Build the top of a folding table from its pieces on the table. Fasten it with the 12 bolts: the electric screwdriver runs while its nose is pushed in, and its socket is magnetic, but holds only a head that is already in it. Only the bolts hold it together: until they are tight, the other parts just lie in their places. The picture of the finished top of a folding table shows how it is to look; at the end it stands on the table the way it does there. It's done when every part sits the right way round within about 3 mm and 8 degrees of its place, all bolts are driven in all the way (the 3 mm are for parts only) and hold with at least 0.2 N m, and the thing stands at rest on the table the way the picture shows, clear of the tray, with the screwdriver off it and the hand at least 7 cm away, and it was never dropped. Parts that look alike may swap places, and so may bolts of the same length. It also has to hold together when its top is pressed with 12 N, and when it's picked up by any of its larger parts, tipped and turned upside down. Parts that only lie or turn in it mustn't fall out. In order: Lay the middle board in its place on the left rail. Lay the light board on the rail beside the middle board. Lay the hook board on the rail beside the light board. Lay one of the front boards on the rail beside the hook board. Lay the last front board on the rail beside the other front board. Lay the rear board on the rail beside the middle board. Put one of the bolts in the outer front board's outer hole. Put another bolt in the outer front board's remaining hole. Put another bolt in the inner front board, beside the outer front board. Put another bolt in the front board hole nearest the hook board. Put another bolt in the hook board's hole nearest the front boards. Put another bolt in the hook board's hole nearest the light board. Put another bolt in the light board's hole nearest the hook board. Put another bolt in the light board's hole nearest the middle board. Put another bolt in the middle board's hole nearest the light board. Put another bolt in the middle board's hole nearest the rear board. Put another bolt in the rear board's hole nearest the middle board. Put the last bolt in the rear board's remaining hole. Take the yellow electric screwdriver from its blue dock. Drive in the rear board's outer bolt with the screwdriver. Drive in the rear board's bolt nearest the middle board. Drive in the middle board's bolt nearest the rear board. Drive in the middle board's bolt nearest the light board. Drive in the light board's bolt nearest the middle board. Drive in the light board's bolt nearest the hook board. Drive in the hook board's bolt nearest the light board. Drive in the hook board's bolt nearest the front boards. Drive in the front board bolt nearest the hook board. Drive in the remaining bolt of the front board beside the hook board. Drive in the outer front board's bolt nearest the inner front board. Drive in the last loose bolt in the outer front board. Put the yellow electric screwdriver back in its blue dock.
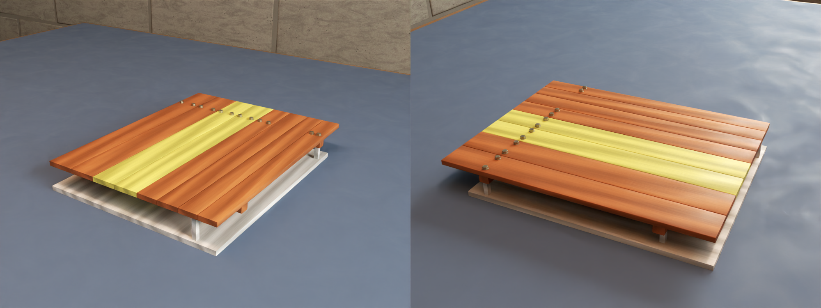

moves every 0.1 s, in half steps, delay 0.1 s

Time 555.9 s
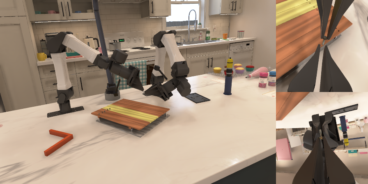C517 R502567501590543504497496600006 L503578500414551498495494600008

R436518462488488519500 L533492505487508495500
R422522459488484523500 L534496512478514491500
R412526457490482524500 L537504515469520487500
R407526463493480523500 L538510518458526482500
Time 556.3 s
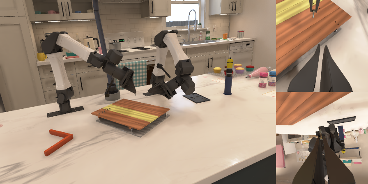C517 R491570494584554507490503599006 L508577501416554498500503600008

R406526472495480522500 L541514517452530480500
R407524479499480519500 L541516517452532480500
R418524483500484515500 L541518515455532479500
R434524488502486512500 L542520518455534479500
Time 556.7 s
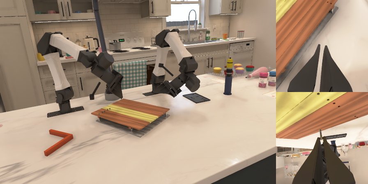C517 R473575488574566516476504597006 L516580505422563497521531593008

R456526490503490508500 L546520519455536477500
R477528493 L550522516455538477500
R490526494501498503500 L553522513458540476500
R495520496 L557520513461540475500
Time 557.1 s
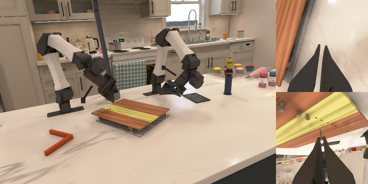C517 R463579486569569521469501595006 L524584509431572495548551572008

R497512497 L560518512462540476500
L562516513462542476500
L564516512465544475500
R500504500 L569514511468544474500
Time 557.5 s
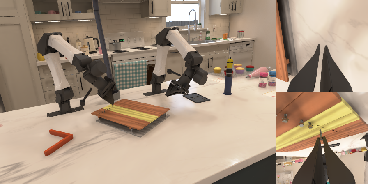C517 R463582485568570522469501595006 L535588512441581494572556540008

L572514510468546474500
L572512508470546472500
L573508507474548474500
L578504506475548472500
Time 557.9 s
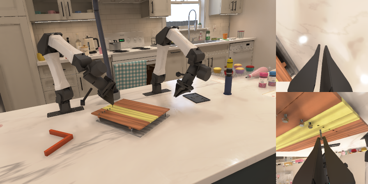C517 R463582485568570522469501595006 L548591515453588493588547504008

L578500506477548473500
L575496507479550472500
L576494506483552473500
L576490504486552472500
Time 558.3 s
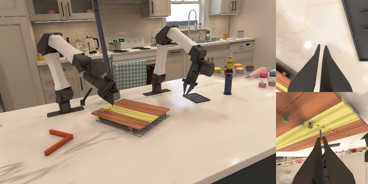C517 R463582485568570522469501595006 L563592517467594492590529467008

L578486504488552471500
L576484506490552472500
L571488506493550475500
L560494508496544479500
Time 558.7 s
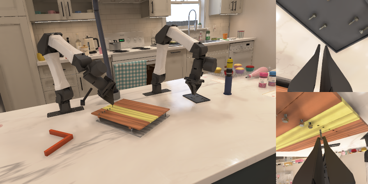C517 R463582485568570522469501595006 L577590518482598494575510435008

L543504505498534484500
L528518505500522489500
L516524504502512494505
L507524503
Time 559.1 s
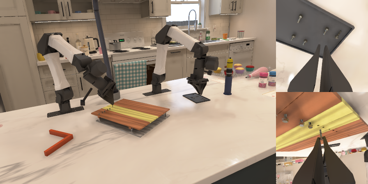C517 R463582485568570522469501595006 L586591519492600496558502418008

L504518502500502500497
hold
hold
hold
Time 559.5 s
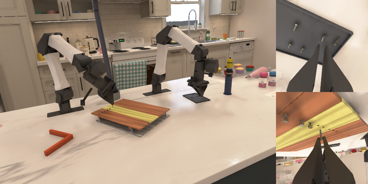C517 R463582485568570522469501595006 L587594519492600496556501417009

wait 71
L500506500500496500500
R501504498 L498510499499492502500
R499506497 L499514502499486502500
R499508497 L497518497500482500500
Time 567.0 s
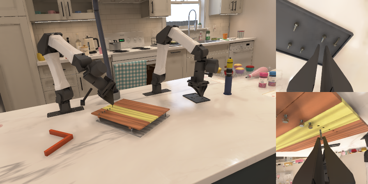C517 R463582485568570522469501595006 L587595519492600496558501419009

R499508497 L499518497500482500500
R501510498 L500518500500488500500
R501508498 L497514501500494500500
R500508500 L497512503
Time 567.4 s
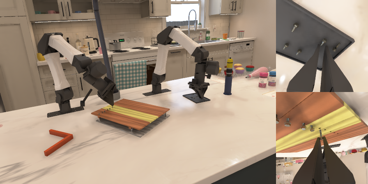C517 R463583485568570522469501595006 L587598519493600495566501425009

R500506500
R498508499 L497508501
hold
R499506502
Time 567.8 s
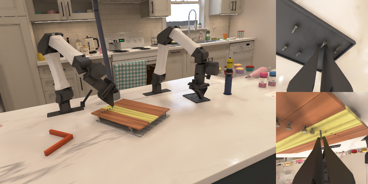C517 R463584484568570521469501595006 L587598519493600495567501426009

hold
hold
hold
R500504500
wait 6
L497508501499500502497
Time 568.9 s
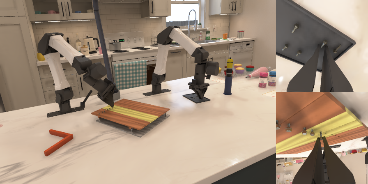C517 R463584484568570522469501595006 L587598519493600495567501426009

R502506501
R503508503 L496508500500500500497
hold
R501506503
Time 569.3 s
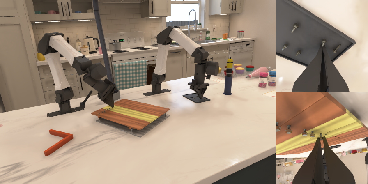C517 R463585485568570522469501595006 L587598519494600494567500425001

L497508503501500503500
R501504503499500502514
R502504501499500502505 L496508500501500503507
hold
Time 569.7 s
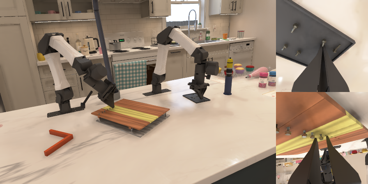C517 R463586485568570522469501595019 L587598519493600494567500426001

hold
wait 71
L497506501
R504492500 L498496499500500500500
R506482500498502499500 L496484494
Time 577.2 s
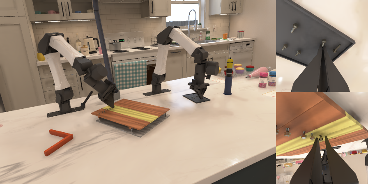C517 R463586485568570522469501595011 L587598519493600494567500426002

R519472501497504497500 L492474492497496501500
R533464503497508492500 L485468489496492505500
R554458510496514488500 L472470490498482510500
R572456519497518486500 L456478490500470515500
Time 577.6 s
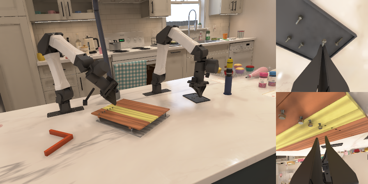C517 R467581486570569518473503596011 L585594518491599493570502428002

R583452530501520481500 L437488491504460521500
R588448539506522476500 L421496491506452526500
R585448546509522473500 L416494489510450528500
R582450547512518472500 L417492487514448528500
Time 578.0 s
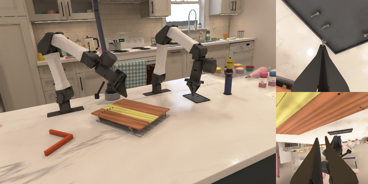C517 R483572492581559508487504599011 L572592516478597492586516451002

R575460544513514475500 L418488490518450529500
R566472538513512479500 L417486491521450528500
R553484529508508486500 L420480490522450526500
R542494518506504492503 L421476487523450527500
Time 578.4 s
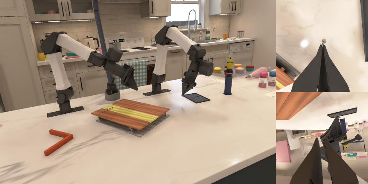C517 R497565500589546504497497600011 L555590514463592493592536487002

R530500510 L425472488528452527500
R522504505 L430470492530454526500
L430466492530454526500
L429464488533456525500
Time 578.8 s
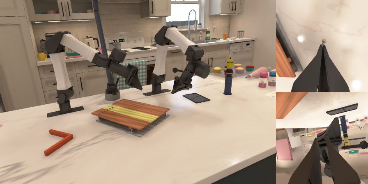C517 R502566502590544504498496600014 L540584512448585495582551525002

L430464486536458524500
L432464487538458522500
L436468486541460521500
L439476485541460521500
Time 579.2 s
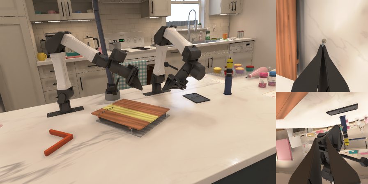C517 R502566502590544504498496600014 L527577510437577498562552559002

L440486482541460521500
L444494479542458520500
L447504476542460518500
L450510475542460518500
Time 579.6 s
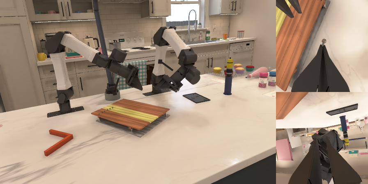C517 R502566502590544504498496600014 L516575506427568499535538586002

L454514476544462518500
L457514478544464518500
L462512482542468518500
L466510488537474515500
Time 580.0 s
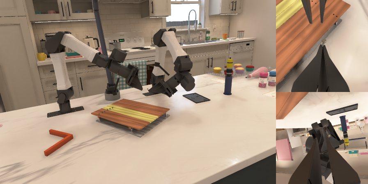C517 R502566502590544504498496600014 L507577501420559498507513599002

L474510494528482512500
L484508496518488508500
hold
L496502500
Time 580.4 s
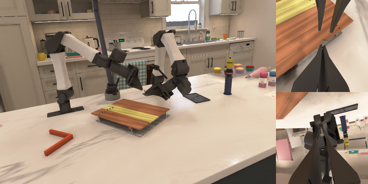C517 R502566502590544504498496600014 L503578500416554498495496600002

L497502501502498501500
hold
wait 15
R506498500
R508500501
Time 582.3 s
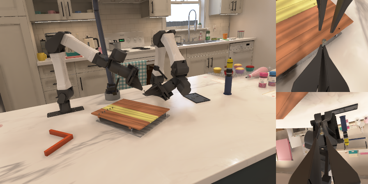C517 R502566502590544504498496600014 L503579500416554498494494600002

R513502501501498498500
R516506502
R521506507
R517504501498498499500
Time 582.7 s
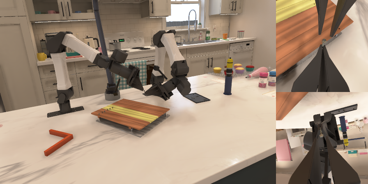C517 R503567502590543505497495600014 L503579500416554498494494600002

R513500501
hold
R506498502501500498500
hold
R504498502
